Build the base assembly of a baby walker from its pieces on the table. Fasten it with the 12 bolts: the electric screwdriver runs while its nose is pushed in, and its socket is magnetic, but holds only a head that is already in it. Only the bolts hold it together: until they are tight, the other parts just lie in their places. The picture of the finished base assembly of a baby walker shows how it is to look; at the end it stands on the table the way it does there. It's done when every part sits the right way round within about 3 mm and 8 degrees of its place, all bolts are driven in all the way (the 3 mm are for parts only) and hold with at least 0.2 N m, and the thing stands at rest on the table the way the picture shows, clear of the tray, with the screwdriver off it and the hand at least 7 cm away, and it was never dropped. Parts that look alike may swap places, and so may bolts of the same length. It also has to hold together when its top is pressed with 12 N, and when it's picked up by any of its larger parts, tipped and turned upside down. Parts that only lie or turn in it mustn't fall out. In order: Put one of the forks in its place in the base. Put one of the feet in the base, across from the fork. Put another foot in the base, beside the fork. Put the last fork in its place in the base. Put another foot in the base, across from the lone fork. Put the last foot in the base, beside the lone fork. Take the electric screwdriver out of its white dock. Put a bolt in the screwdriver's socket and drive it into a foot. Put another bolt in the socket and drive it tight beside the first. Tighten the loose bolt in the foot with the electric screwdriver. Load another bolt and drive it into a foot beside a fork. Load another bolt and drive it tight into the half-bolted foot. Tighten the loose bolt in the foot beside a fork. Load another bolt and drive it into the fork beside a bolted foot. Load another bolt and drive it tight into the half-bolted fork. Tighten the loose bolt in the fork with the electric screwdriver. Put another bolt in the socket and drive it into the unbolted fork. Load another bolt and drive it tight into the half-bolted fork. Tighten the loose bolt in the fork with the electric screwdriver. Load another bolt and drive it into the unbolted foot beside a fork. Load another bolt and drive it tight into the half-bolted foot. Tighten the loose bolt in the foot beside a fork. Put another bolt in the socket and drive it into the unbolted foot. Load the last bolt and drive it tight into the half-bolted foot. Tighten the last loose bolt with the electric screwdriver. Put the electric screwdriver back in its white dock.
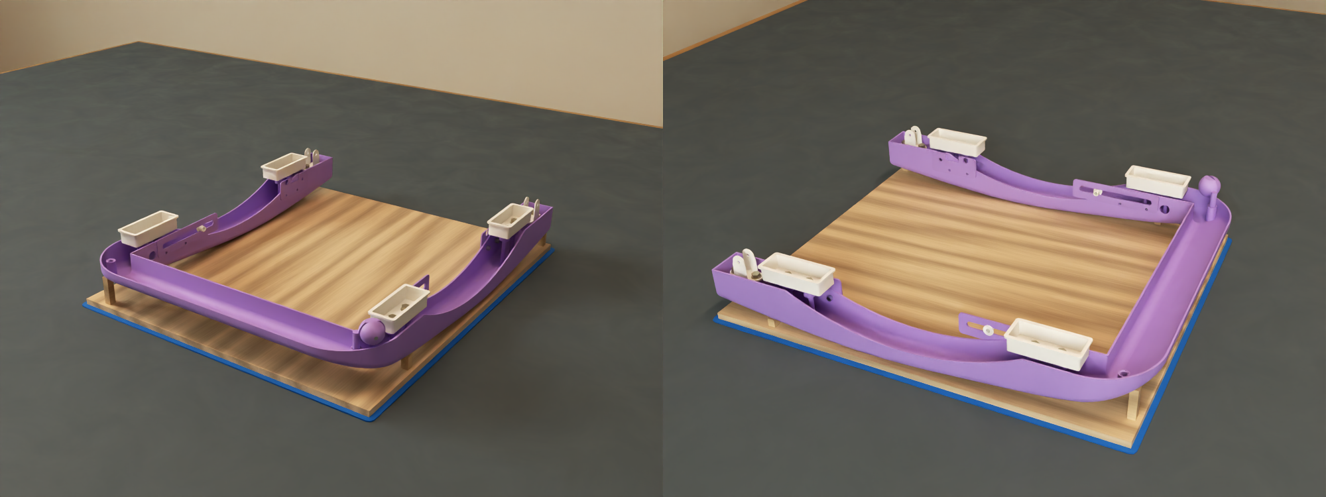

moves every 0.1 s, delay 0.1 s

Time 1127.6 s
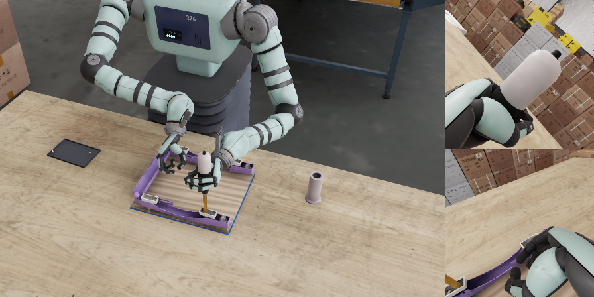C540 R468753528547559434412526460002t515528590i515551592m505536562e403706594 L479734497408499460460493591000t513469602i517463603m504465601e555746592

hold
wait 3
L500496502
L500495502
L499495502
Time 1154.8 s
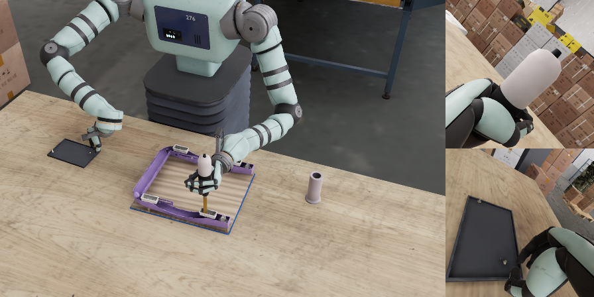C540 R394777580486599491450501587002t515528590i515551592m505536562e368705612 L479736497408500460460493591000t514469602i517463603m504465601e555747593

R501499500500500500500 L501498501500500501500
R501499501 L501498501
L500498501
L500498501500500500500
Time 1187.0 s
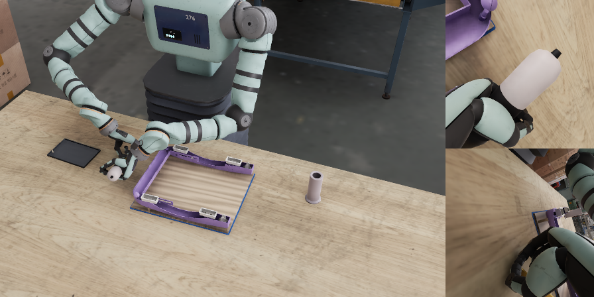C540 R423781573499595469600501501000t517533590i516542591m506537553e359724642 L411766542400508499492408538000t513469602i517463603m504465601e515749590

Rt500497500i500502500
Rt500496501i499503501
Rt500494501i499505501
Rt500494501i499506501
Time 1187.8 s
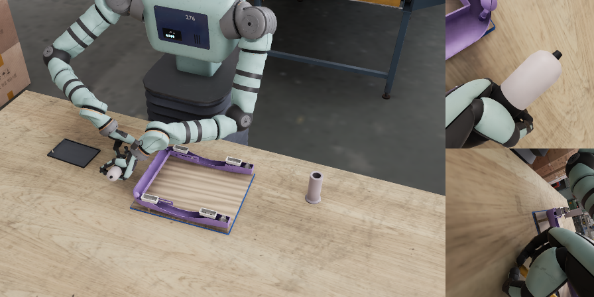C540 R423782573499595469600501501004t516526589i516548590m506537553e359724642 L410766542400508499492408538000t513469602i517463603m504465601e515749590

Rt499501500i500500501m500499508
Rt499503500i500499500m500500504
Ri500498500m500500498
R501497500i500499500
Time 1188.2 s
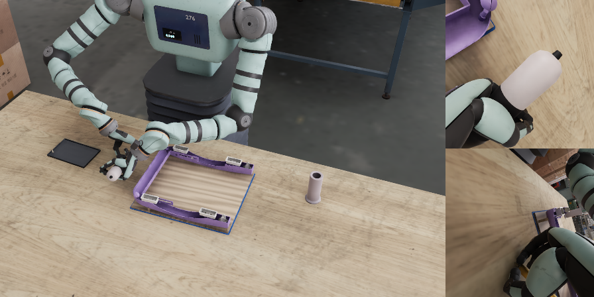C540 R423782573499595469600501501001t515528590i516547590m506536559e359724642 L411766542400508499492408538000t513469602i517463603m504465601e515749590

R500495501t500502499m500500497
R500493502t499500501i499504502m500500502
R500492502i499505502
R501492502t500499501m499500505
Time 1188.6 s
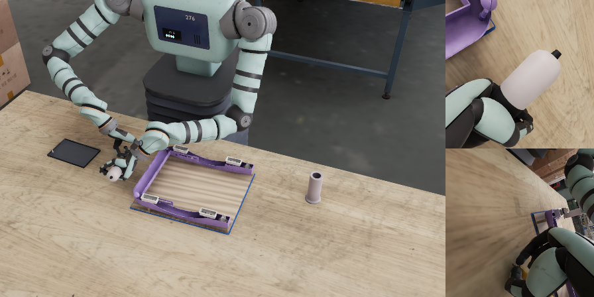C540 R423780574499595469600501501001t515529590i515549591m506536558e358723642 L410766542400508499492408538000t513469602i517463603m504465601e515749590

R501494502
Ri500500499
hold
Ri500499500
hold
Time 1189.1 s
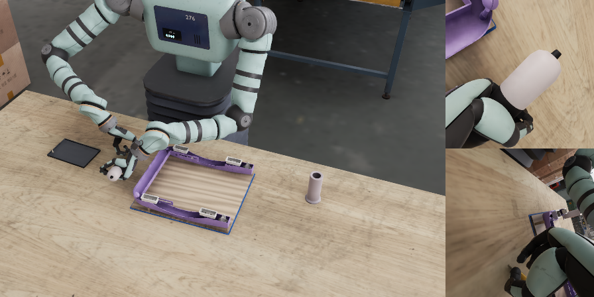C540 R423779574499595469600501501003t515528590i515551591m505536562e358722642 L410766542400508499492408538000t513469602i517463603m504465601e515749590

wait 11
Li497523485
hold
Li497523484
Lt505485495
hold
Lt505484495
Lt505483494i497522485
hold
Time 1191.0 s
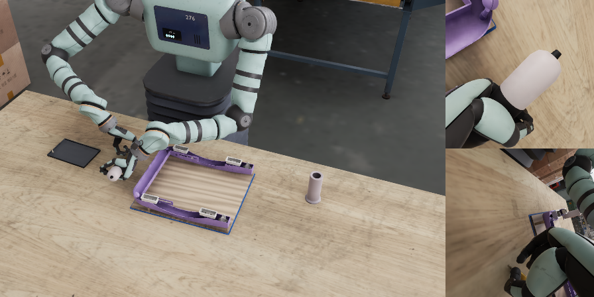C540 R423779574499595469600501501003t515528590i515551592m505536562e358722642 L410766542400508499492408538000t513470602i517464603m504465601e515749590

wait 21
R501498501 L501497501
R501496500500501500500 L501496500
R501494499501502500500 L501496498
R502492496502504499500 L501494495499500500500
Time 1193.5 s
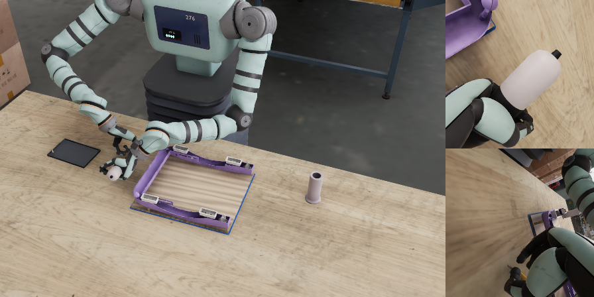C540 R423778574499595469600501500003t515528590i515551592m505536562e358722642 L410766542400508499492408538000t513470602i517464603m504465601e514749590

R502489492503506498500 L501491491498500500500
R503486485504509498500 L501485484495500499500i497522486
R504483479505513497500 L501479477492500499500
R503483476505515496500 L502475470490499499500
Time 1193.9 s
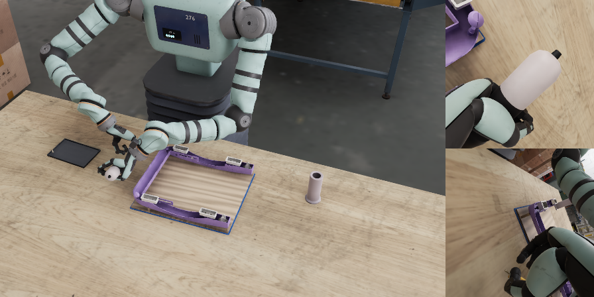C540 R423774569499597475599498489003t515528590i515551592m505536562e358721639 L410761536400508499492410543000t513469602i517462604m504465601e514748587

R502485474505515496500 L503471467489499500500
R503485473506515496500 L503470468487499500500i497524484e500486478
R503486473506515496500 L504471470486499499500
R503487473505516496500 L507474474486499499500
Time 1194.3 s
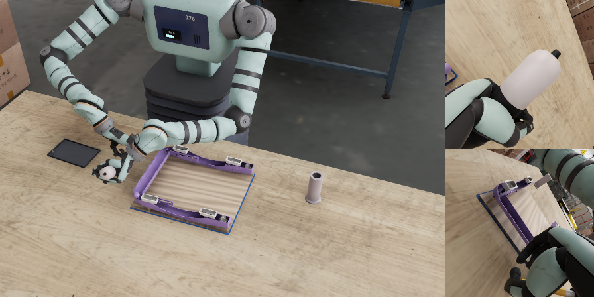C540 R424767555501599486593494463003t515528590i515551592m505536562e361718628 L411748519400508496491421561000t514469602i517463603m504465601e513741576

R503488473505516496500 L511475479485498500500
R503488473506515496500 L514476484484498500500
R504488474506515496500 L515478487484499500500
R504489474505516497500 L515479488484499500500
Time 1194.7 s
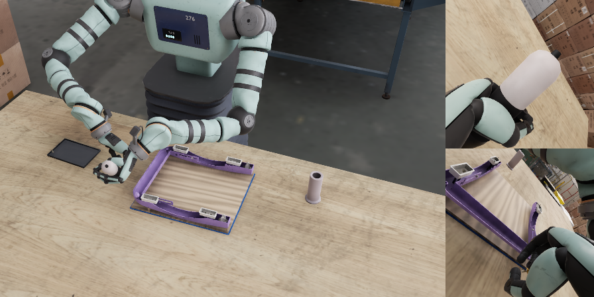C540 R425763545504600494582493444003t515528590i515551592m505536562e365716622 L416740512401507493490435575000t514469602i517463603m504465601e516740574

R503489475505516497500 L516480488484498500500
R502488474505515496500 L516480489484498500500
R502488474505515496500 L517481490484499500500
R502488474505515496500 L518483496484499500500
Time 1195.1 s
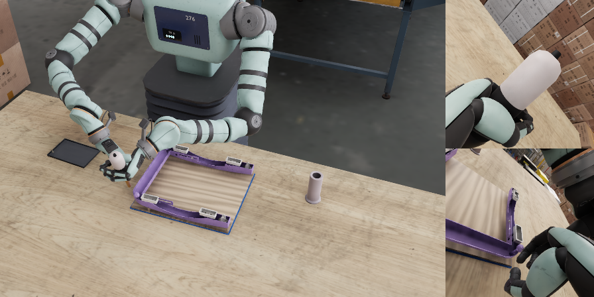C540 R426759533510600501566494425003t515528590i515551592m505536562e370713614 L422731506401505489488455589000t513469602i517463603m504465601e521740573

R502489474505516496500 L521486503484499499500e518504505
R502491474505516497500 L523491510484499500500
R503493474505515497500 L524495514484499500500
R503494475505515496500 L521499515486499500500
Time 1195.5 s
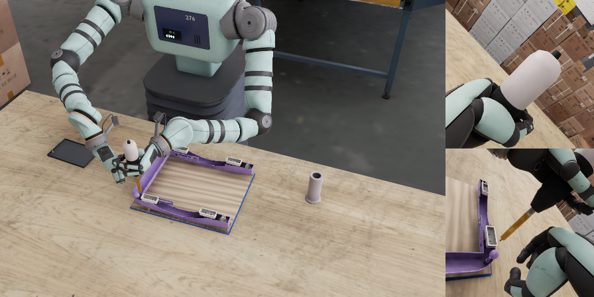C540 R427755521517598508547499412003t515528590i515551592m505536562e378708606 L432727508401502487487478597000t513469602i517463603m504465601e529742576

R502494475505515496500 L517502514489499500500
R501494478505513497500 L511504511493500500500
R501495483504511498500 L507504507496500500500
R501496489502508499500 L503503503
